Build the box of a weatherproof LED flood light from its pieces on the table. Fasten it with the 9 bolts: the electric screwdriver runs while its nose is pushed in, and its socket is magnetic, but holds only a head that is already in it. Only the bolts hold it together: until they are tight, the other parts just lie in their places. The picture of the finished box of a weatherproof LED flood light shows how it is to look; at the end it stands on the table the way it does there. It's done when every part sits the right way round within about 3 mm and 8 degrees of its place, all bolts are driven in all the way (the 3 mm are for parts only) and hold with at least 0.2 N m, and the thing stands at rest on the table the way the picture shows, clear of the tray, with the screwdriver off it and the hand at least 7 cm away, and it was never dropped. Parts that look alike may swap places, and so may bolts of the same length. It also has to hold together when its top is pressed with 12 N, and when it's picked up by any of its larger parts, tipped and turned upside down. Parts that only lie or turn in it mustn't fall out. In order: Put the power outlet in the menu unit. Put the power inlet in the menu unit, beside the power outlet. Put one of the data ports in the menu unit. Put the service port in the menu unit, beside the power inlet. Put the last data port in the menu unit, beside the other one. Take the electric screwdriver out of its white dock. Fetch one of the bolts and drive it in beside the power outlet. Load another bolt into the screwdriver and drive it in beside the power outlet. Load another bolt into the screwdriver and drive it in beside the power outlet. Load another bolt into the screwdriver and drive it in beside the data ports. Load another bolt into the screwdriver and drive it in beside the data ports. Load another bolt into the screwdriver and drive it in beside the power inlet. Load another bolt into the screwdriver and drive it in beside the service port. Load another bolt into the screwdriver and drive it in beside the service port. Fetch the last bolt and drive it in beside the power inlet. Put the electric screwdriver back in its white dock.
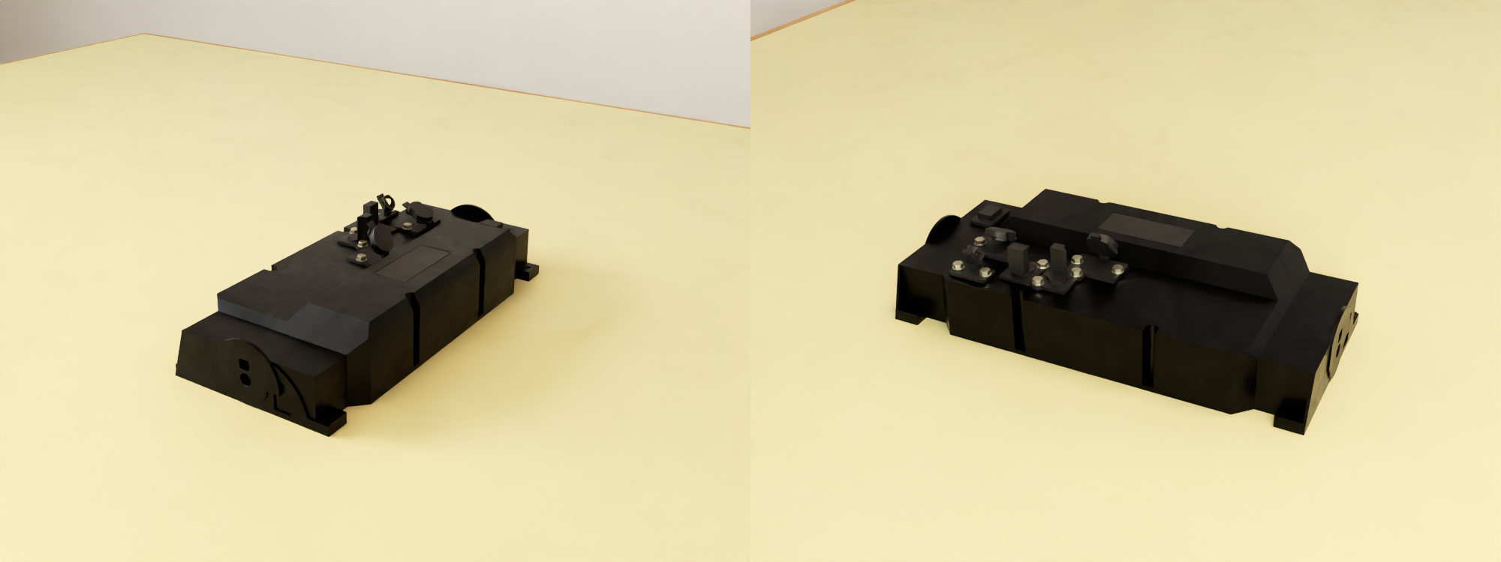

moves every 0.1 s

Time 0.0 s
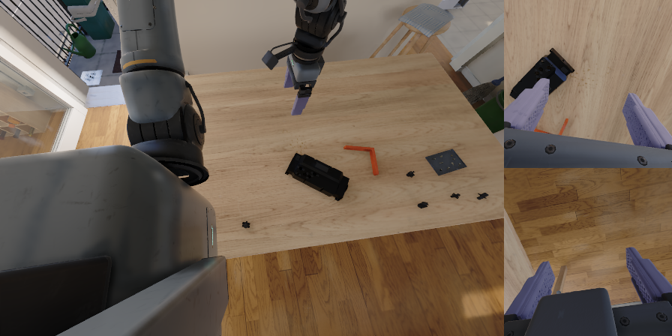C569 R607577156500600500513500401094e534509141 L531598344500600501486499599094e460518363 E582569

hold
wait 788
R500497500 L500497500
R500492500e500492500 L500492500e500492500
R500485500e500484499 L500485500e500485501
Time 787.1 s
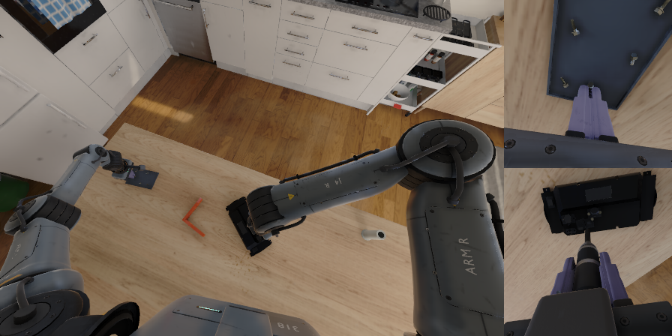C568 R506663259500600500445499584030e569560278 L337711323472596503488499401002e371607258 E510568

hold
hold
hold
hold
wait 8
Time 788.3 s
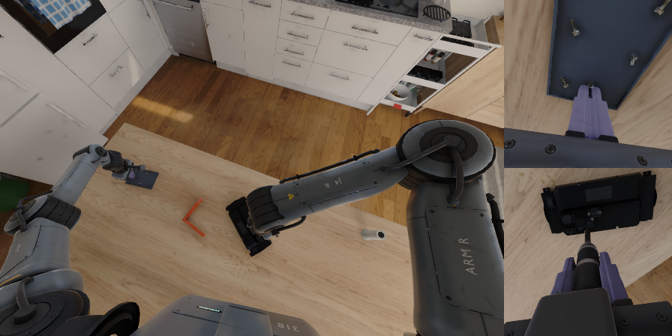C568 R506663259500600500445499584030e569560278 L337711323472596503488499401002e371607258 E510568

hold
hold
hold
hold
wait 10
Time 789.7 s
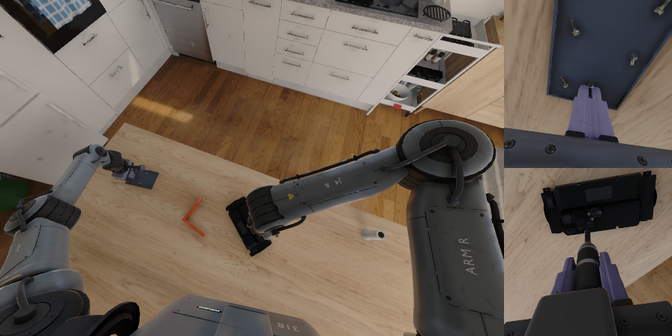C568 R506663259500600500445499584030e569560278 L337711323472596503488499401002e371607258 E510568

hold
hold
hold
hold
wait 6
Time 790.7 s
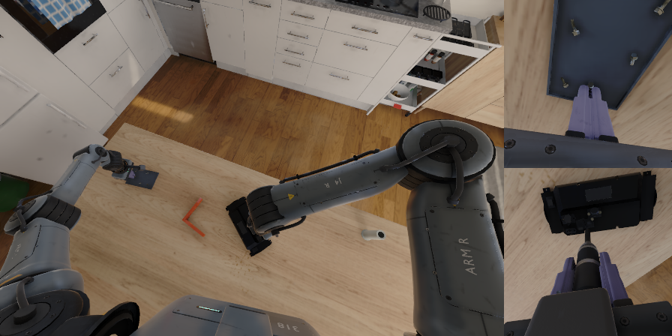C568 R506663259500600500445499584030e569560278 L337711323472596503488499401002e371607258 E510568

hold
hold
hold
hold
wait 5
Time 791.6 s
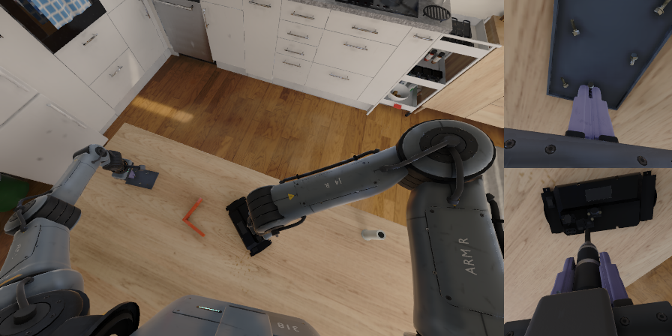C568 R506663259500600500445499584030e569560278 L337711323472596503488499401002e371607258 E510568

hold
hold
hold
hold
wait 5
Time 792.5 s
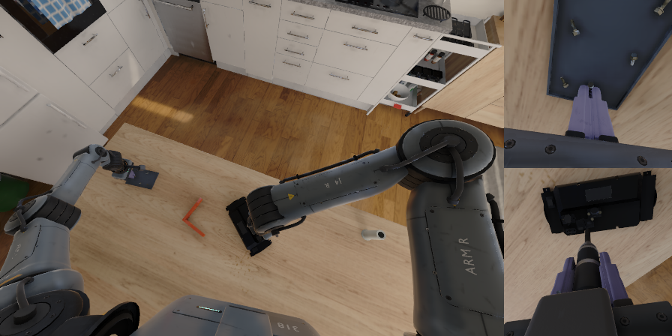C568 R506663259500600500445499584030e569560278 L337711323472596503488499401002e371607258 E510568

hold
hold
hold
hold
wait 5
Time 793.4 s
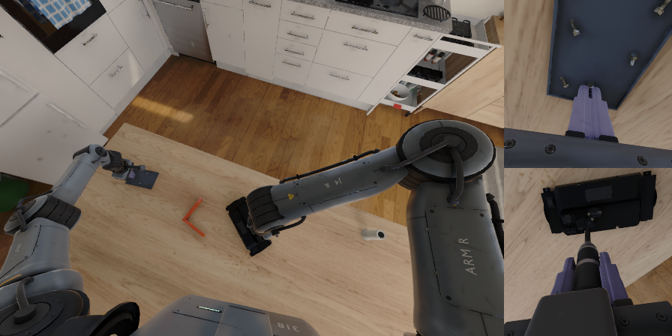C568 R506663259499600500445499584030e569560278 L337711323472596503488499401002e371607258 E510568

hold
hold
hold
hold
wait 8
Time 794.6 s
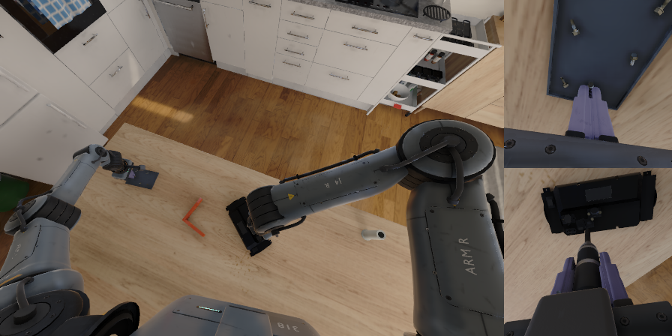C568 R506663259500600500445499584030e569560278 L337711323472596503488499401002e371607258 E510568

hold
hold
hold
hold
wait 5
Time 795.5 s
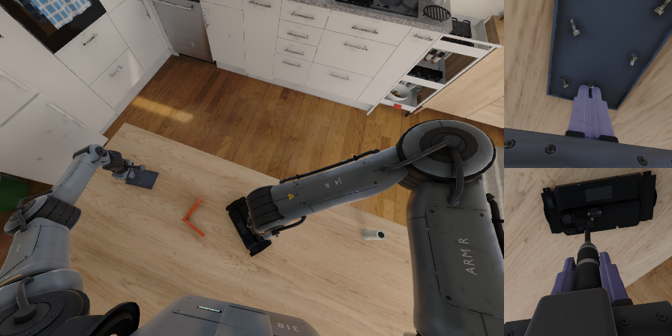C568 R506663259500600500445499584030e569560278 L337711323472596503488499401002e371607258 E510568

hold
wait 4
L500500500
L500498499
L500493499
